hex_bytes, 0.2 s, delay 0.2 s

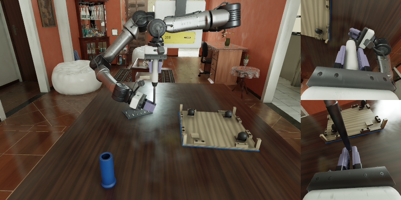R 13 381 813, 91 37 -17, -18 0 -98, 11. L 23 192 810, -1 100 -2, -100 -1 1, 30. Base. Camera 466, 0 39 92, 100 -1 0

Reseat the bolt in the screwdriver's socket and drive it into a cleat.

800800800800800800D9D800800800800800800FCF800800800
